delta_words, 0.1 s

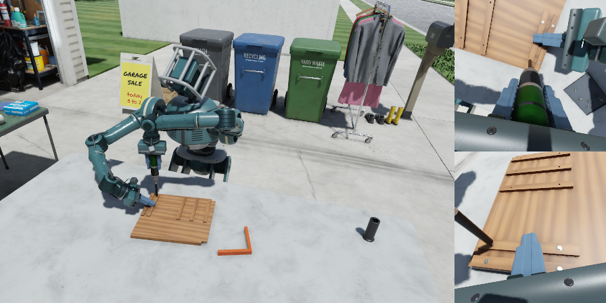R -298 895 1033, 80 58 13, 16 0 -99, 0. L -289 735 1094, 0 100 0, -100 0 1, 35. Base. Camera 930, 2 51 86, 100 -4 0

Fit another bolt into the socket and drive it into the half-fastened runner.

R left 1 down 6 away 1 tipleft 1 L down 2 tipaway 0 close 35 B500500500
